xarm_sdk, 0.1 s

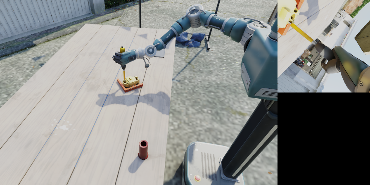R 758 -211 954, 94 -35 -8, 33 93 -14, 0, tips 12 46 122, 17 53 124, 6 40 73, -10 39 71, -22 38 69. Base. Camera 422 677 1538, 15 -71 -69, -98 -20 -1
arm.set_servo_cartesian([758.3, -211.0, 954.3, -118.3, 80.7, -138.2])
arm.set_gripper_position(0)
arm.move_thumb(12.2, 46.2, 121.6)
arm.move_index(16.8, 53.0, 124.3)
arm.move_middle(6.2, 39.7, 73.0)
arm.move_ring(-10.0, 39.4, 71.4)
arm.move_little(-22.4, 37.6, 68.8)
base.move(0.0, 0.0, 0.0)

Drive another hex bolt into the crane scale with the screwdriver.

arm.set_servo_cartesian([757.7, -211.7, 956.9, -117.9, 80.5, -138.0])
arm.set_gripper_position(2)
arm.move_thumb(18.9, 72.9, 106.8)
arm.move_index(22.9, 24.9, 107.7)
arm.move_middle(6.3, 40.1, 69.6)
arm.move_ring(-10.4, 40.1, 66.8)
arm.move_little(-20.9, 39.2, 59.7)
base.move(-0.1, 0.0, 0.0)
